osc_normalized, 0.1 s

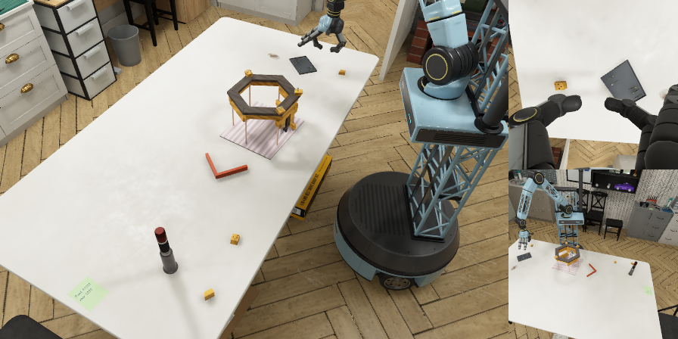R 462 -466 131, 5 -1 -100, 97 -23 5, 36, tips 0 -31 158, 30 125 157, 0 29 160, -30 125 157. Base. Camera 581 1306 1154, 9 -67 -73, -99 -13 0

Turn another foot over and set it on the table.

[-0.006, -0.001, 0.031, 0.000, 0.000, 0.000, 0.52, 0.000, 0.000, 0.000, 0.000, 0.000, 0.000, 0.000, 0.000, 0.000, 0.000, 0.000, 0.000, 0.000, 0.000, 0.000]
